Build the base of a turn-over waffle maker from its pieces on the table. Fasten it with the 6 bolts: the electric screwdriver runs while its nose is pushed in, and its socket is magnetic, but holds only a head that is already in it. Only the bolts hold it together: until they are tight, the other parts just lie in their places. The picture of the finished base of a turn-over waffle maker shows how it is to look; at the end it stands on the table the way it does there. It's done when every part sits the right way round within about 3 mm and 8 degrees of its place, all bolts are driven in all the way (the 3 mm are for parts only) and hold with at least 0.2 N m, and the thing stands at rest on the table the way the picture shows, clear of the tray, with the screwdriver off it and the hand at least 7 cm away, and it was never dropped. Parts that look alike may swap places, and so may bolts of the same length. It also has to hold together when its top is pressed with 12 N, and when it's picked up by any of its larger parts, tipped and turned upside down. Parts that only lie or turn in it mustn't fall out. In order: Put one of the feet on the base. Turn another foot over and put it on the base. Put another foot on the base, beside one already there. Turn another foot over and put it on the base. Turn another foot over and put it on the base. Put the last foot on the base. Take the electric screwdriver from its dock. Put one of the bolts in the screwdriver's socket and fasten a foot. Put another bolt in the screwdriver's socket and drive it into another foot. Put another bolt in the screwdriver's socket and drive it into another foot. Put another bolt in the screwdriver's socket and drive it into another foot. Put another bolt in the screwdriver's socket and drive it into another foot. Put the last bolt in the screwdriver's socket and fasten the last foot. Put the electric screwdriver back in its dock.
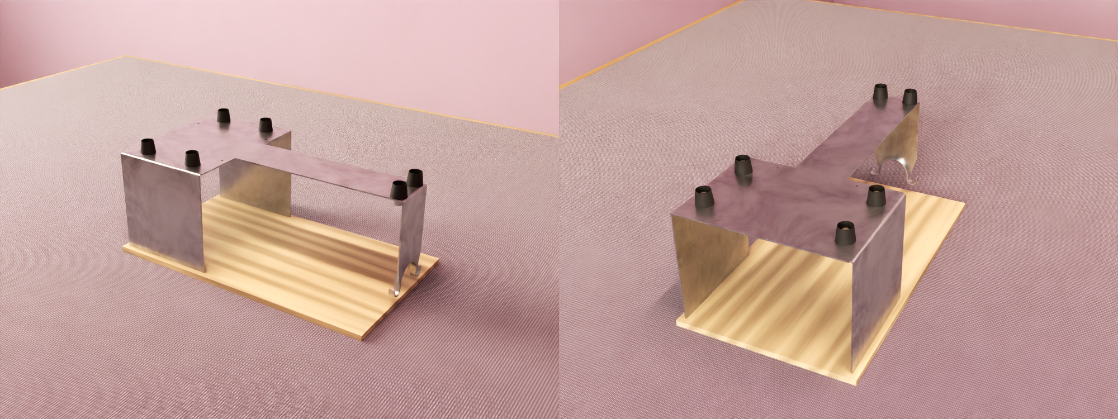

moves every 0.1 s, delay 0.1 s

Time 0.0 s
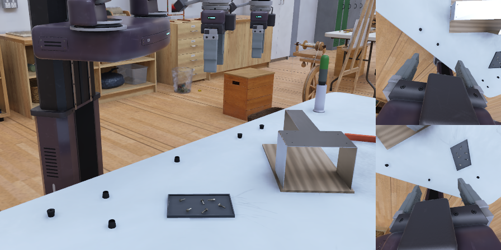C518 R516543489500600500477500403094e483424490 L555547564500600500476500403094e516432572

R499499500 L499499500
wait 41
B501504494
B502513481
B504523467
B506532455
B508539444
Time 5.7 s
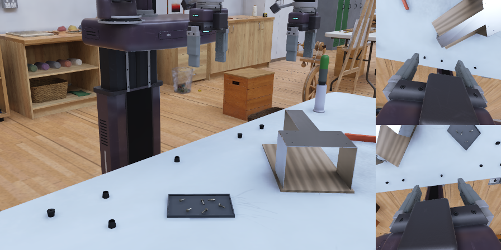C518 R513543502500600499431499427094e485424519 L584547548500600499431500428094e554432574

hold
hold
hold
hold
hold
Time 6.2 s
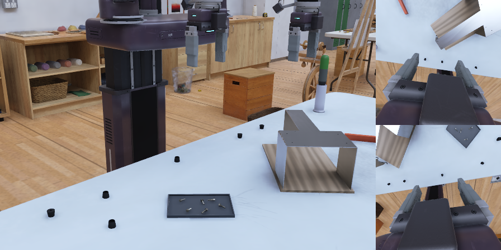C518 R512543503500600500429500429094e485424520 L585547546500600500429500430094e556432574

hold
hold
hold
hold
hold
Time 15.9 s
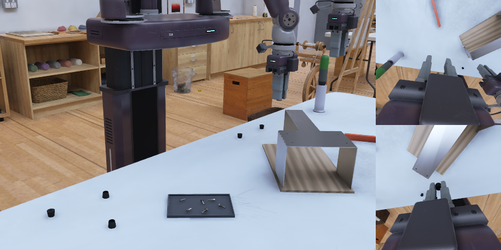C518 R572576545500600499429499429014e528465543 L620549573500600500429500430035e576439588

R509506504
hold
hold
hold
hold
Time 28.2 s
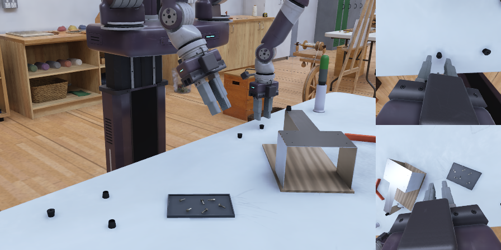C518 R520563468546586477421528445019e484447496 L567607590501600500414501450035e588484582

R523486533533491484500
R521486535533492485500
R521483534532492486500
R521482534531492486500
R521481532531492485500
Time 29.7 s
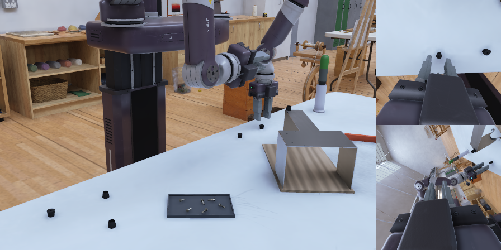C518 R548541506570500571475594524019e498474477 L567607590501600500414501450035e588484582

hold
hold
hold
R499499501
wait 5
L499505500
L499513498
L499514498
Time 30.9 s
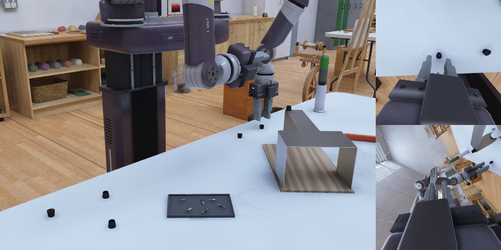C518 R548541506570500571476594524019e498475477 L567608590501600500414501449035e588485582

L499510499
L499506500
L500504500
L500502500
L499501500500500500466
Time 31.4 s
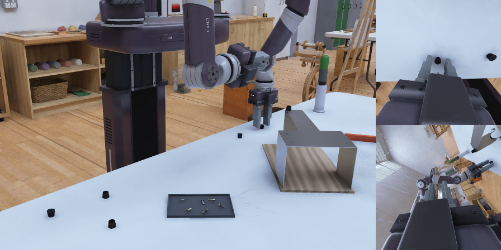C518 R548541506570500571476594524019e498475477 L567614589501600500414501449035e588491581

hold
L499499501
hold
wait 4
L500499500
L500491499500501500500
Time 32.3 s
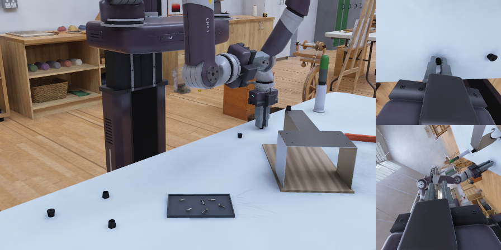C518 R548541506570500571476594524019e498475477 L567614589501600500414501449016e588491581

L500479498500502500500
L501467493500506500500
L502459484500511500500
L503456476500515501500
L505457471499518501500
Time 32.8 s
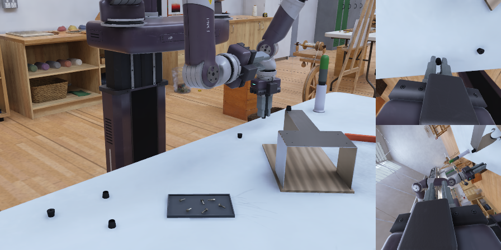C518 R548541506570500571476594524019e498475477 L568601586501600500409501458016e584477577

L509459468498519498500
L515462467496518495500
L523466466494516491500
L530471465491514486500
L537476465489511482500
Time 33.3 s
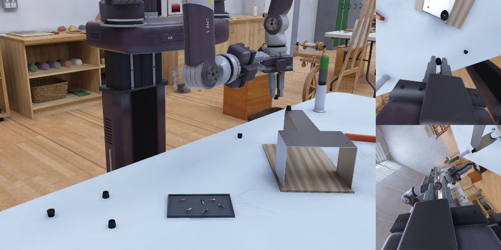C518 R548541506570500571476594524019e498475477 L575580568508599494401507488016e571453571

L542480465487509480500
L540480463487509480500
L533479460488509482500
L513479459486511493500
L491480461482514509500
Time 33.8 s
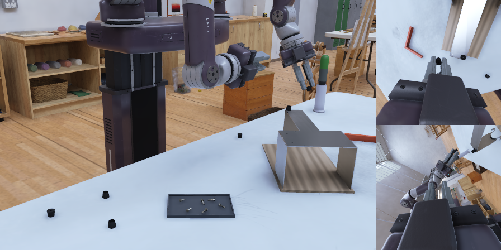C518 R548541506570500571476594524019e498475477 L594569548537588469408539502016e567449570

L475482467481516521500
L468484474482517527500
L465485477483517530500
L464485477484516530500
L464483477483516528500
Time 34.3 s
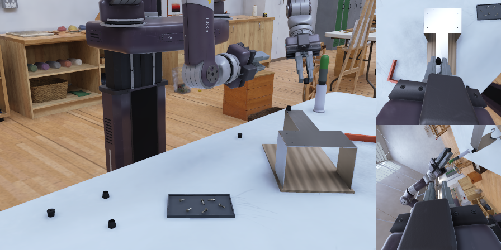C518 R548541506570500571476594524019e498475477 L583559530494578438402508519016e573446574

L464481477482515526500
L465480478481513526500
L467480479481512525500
L468480479480511524500
L469479479479510524500
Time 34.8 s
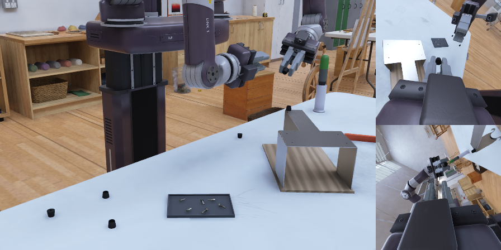C518 R548541506570500571476594524019e498474477 L564549518446542427416474547016e581458569

L474481483481508521500
L480486488485506516500
L488491494490503510500
L495496498
L498499501499500502500
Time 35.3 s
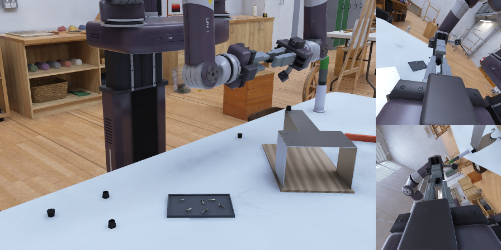C518 R548541506570500571476594524019e498474477 L553541509429501429433466566016e582474560

hold
hold
hold
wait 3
R501499502
R503499503
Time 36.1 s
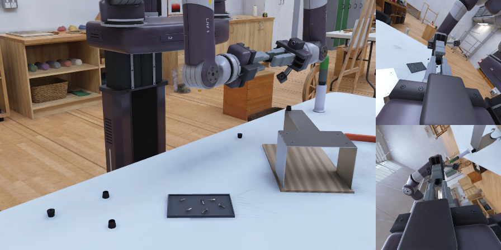C518 R548541506570500571476594524019e498474477 L553541509429499429434465567016e582475560

R503499504
R503498504
R503498504
R503499503
R503499503
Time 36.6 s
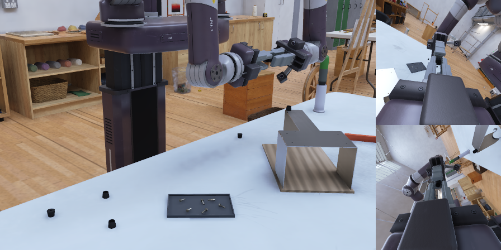C518 R550541508570500571476594524019e500474478 L553541509429499429434465567016e582475560

R503498504
R502499503
R501499503
hold
R501499502
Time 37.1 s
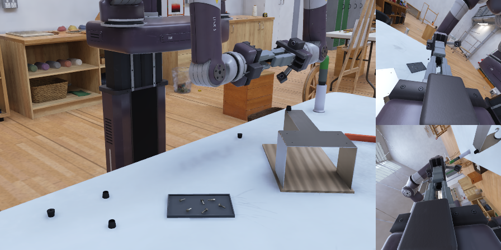C518 R552541509570500571476594524019e501474479 L553541509429499429434465567016e582475560

R501499502
R501499503
hold
R501499502
R500499501
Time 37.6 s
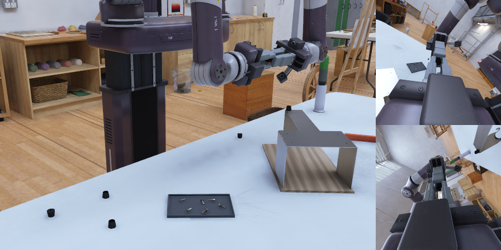C518 R553541509570500571476594524019e502474480 L553541510429499429434465566016e583474560

R499499501 L499499501
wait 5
R499500500500500500481
hold
hold
hold
R499499501
hold
hold
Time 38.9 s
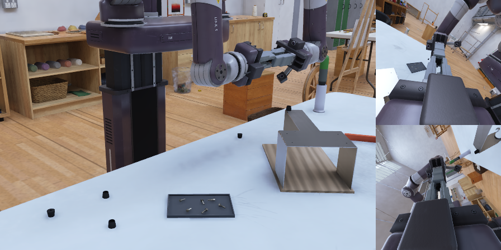C518 R552541509570500571476594524014e502474480 L553541510429499429434465567016e583475560

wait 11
L499499500500500500514
L499499500500500500509
hold
hold
hold
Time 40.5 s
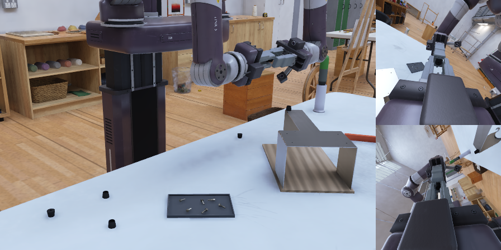C518 R552541509570500571476594524014e502474480 L553541509429499429434465567025e583474560

hold
R498499499 L501500503
R491500492499501500500 L508500510501500499500
R484503484496501502500 L516501517503499497500
R480511475487503506500 L523505522509496490500
R479518469479505510500 L528510525516493483500
R479522467474506513500 L529511525520491480500
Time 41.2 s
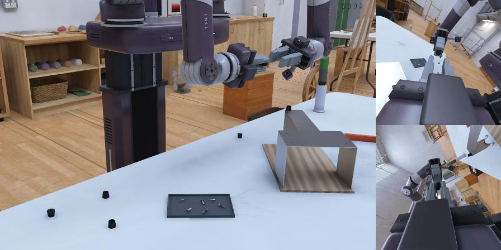C518 R547543502572509569473595517014e495472476 L560542515432508427430466562025e586471567

R480524467472506515500 L529512523521490478500
R481524467471507515500 L530512522521489478500
R481523466470507515500 L531511522520487477500
R481523466470507515500 L532510522519486477500
R481522465470507515500 L532510522518486476500
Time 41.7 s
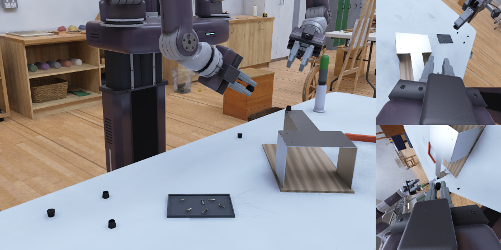C518 R536556484571556543450583476014e486458477 L576549527460556428409480535025e581450578

R481521464469508514500 L533509523517485474500
R480520464469508514500 L533508524516484473500
R480517467470507514500 L530507524515484474500
R481514470472507515500 L527505523515485475500
R479514473473507516500 L523505525515485478500
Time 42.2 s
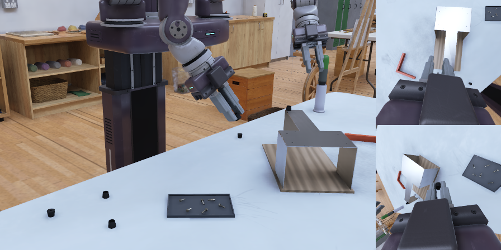C518 R527567465556582495428546448014e485453484 L594554539512582444402519507025e569441581

R476516475475507517500 L517508530514485484500
R472518482480505519500 L508511534513485491500
R467520503494502518500 L488515536512487503500
R464521523507499516500 L469518537511489515500
R465520538515497515500 L458518535511489522500
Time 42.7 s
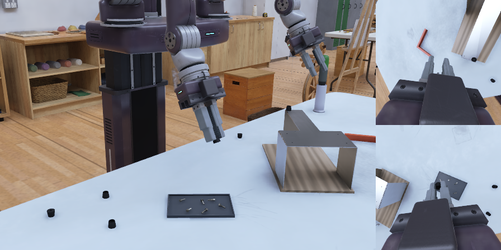C518 R513577456528588462417503445013e488459491 L600560554540587471409539490025e561443581

R472516546520497516500 L458514533512487524510
R490511548521496516500 L475506531512483524500
R511506543520495514500e522503511 L496497528511479522500
R531499528513495509500 L521488518506479515500
R545492512506496505500 L538481508503481507500
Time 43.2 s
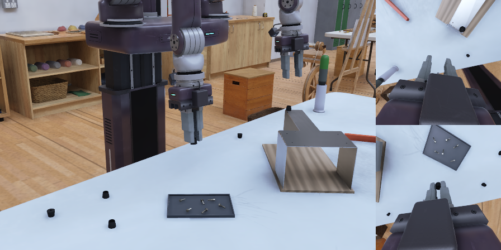C518 R505585477505600494420500440013e493460492 L586565571506600496405505468035e564441583

R550489504502496501500 L545478503501483502500
R550489502501496499500 L546478502501484500500
R550490500501497499500 L545478501501484499500
R551490499500497499500 L542479500500485499500
R551490500500497499500 L534483500500488500500
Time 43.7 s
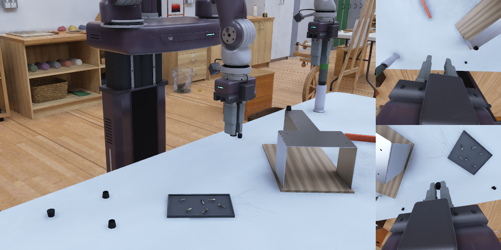C518 R530580479500600499425499434013e506461499 L609554573500600499421500439035e570441588

R550490500500496499500 L524488500500492500500
R549489500500496499500 L511493500
R545491499500497499500 L502497500500499499500
R533498499500498499500
R519505500
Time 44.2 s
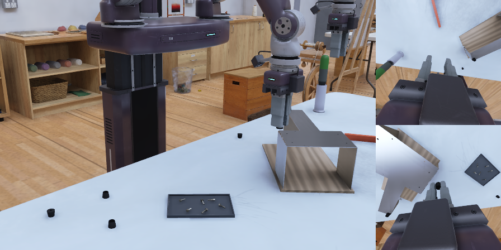C518 R557575479499600499429499430013e516468503 L621549573500600499429500429035e574442589

R508505500
hold
hold
hold
hold
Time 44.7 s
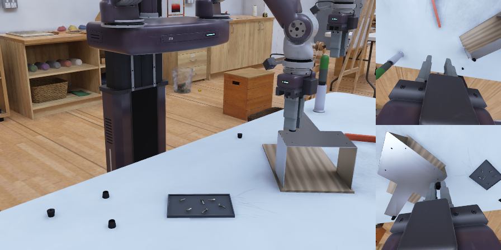C518 R563577478500600499429500429013e519472504 L621549573501600499429500429035e574442589

hold
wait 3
R499503500
R500509501
R500512501
R500512501
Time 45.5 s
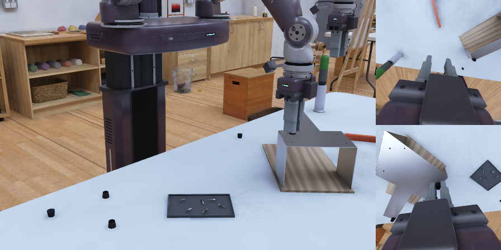C518 R563580479500600499429500429013e519473503 L621549573501600499429500429035e574442589

R499509500
R499506500
R499503500
R499502500
hold
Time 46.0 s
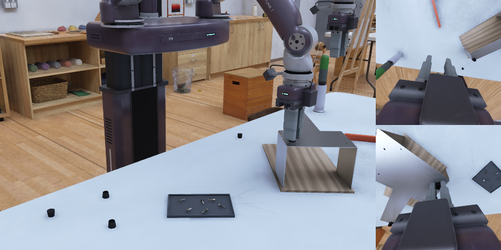C518 R563584479500600499429500429013e520477503 L621549573501600499429500429035e574442589

R498500500
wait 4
R499500500
hold
R499500500
hold
hold
hold
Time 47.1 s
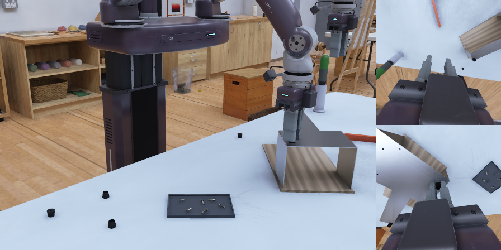C518 R563585479500600499429500429013e520478503 L621549573501600499429500429035e574442589

hold
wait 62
R498500500500500500514
R498500500500500500508
hold
hold
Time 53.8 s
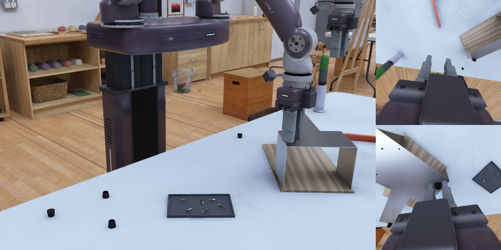C518 R563585479500600499429499429021e520478503 L621549573501600499429500429035e574442589

R499498500
R499489500
R497478500500500500513
R481479498
R462490496
R451501494
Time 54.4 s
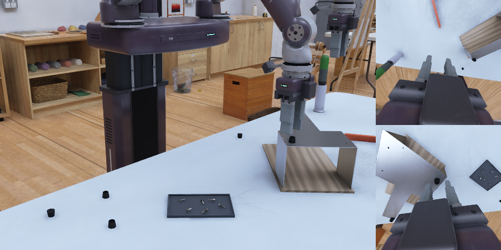C518 R560579478500600499429499429034e518471503 L621549573501600499429500429035e574442589

R447507493
R447510493
R448511493
R447512494
R446511494
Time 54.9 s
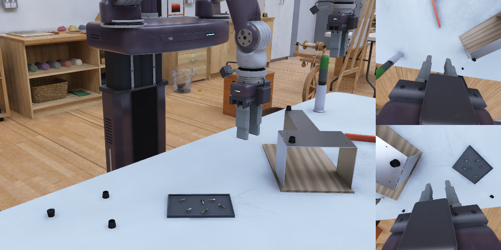C518 R533582475501600499430500429034e506464497 L620549573501600499429500429035e574442589

R446511494
R447511494
R447511494
R448511492
R447511492
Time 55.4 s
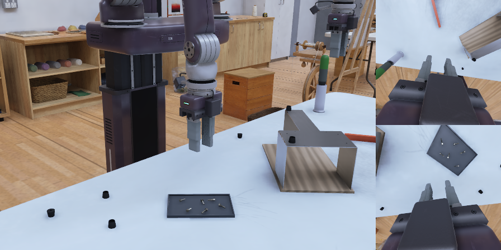C518 R505588472501600500430500429034e493464488 L620549573501600499429500429035e574442589

R447511492
R447512493
R447512494
R447512494e458512489
R447512493e455513495 Le502499499
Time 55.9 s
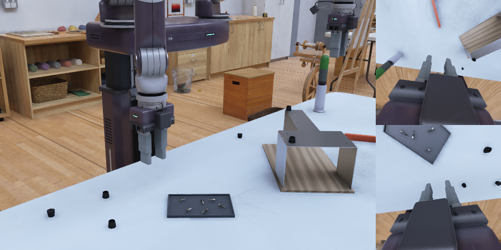C518 R477595469500600500430500429034e474468478 L620549573501600499429500429035e574442589

R448513493e455515499
R451514492e458516502
R465519494e470522507 Le502500499
R482520495e485523508
R493514497 Le503497499
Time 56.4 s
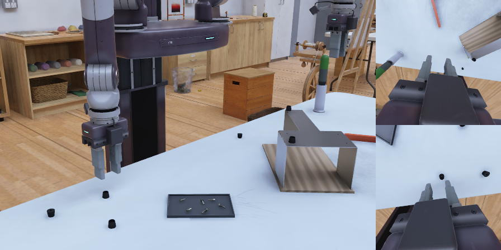C518 R452604466500600500430500429034e453477476 L620549573501600499429500429035e574442589

R498506500e498508504
R499499499
hold
hold
hold
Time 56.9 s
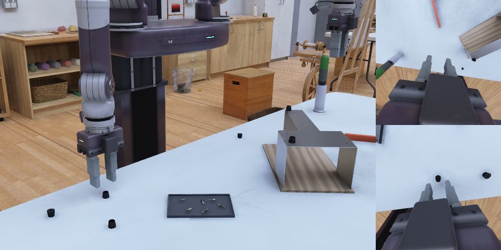C518 R450607466500600500430500429034e451481477 L620549573501600499429500429035e574442589

hold
hold
hold
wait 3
R500501500
R501507499
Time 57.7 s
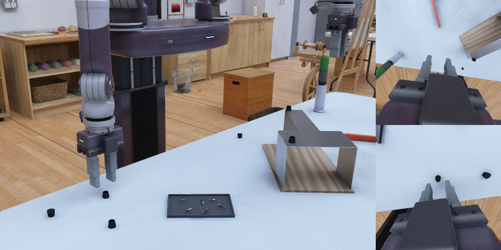C518 R450608465500600500430500429034e451481477 L620549573501600499429500429035e574442589

R502513498e502515501
R502514498 Le500500500
R501512499
R500508499
R499506501
